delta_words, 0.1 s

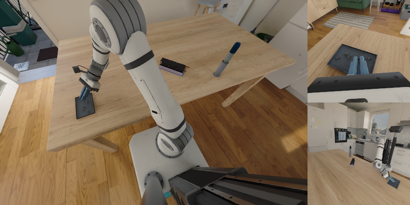R -398 495 329, -54 59 -60, -76 -3 65, 6. Base. Camera 1294, 0 86 51, 100 0 0

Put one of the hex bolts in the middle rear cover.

R right 37 up 5 away 19 tipaway 4 ccw 1 tipright 4 close 1
